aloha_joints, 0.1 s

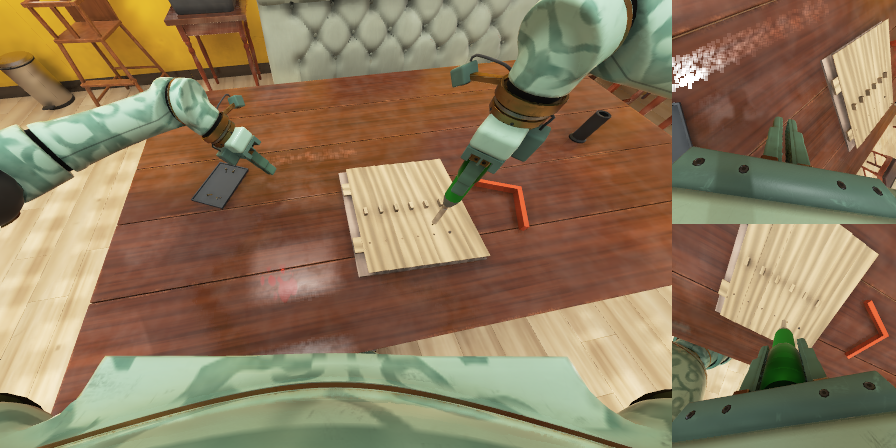R joints 105 54 -83 123 -124 120 -21, 430 -221 209, -1 0 -100, 76 -65 0, 37. L joints 86 44 -84 82 -94 75 -22, 578 170 80, 2 -54 -84, -53 -72 45, 6. Torso joints 243. Base. Head 0 60. Camera 174 -1 500, 50 0 -87, 0 -100 0
[1.500, 0.764, -1.469, 1.432, -1.644, 1.302, -0.390, 0.06, 1.840, 0.939, -1.441, 2.140, -2.164, 2.102, -0.374, 0.34, 0.243, 0.000, 0.000, 0.000, 0.001, 1.046]

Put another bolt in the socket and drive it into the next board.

[1.603, 0.743, -1.578, 1.346, -1.783, 1.434, -0.169, 0.07, 1.825, 0.996, -1.454, 2.173, -2.167, 2.076, -0.430, 0.18, 0.243, 0.000, 0.000, 0.000, 0.001, 1.046]
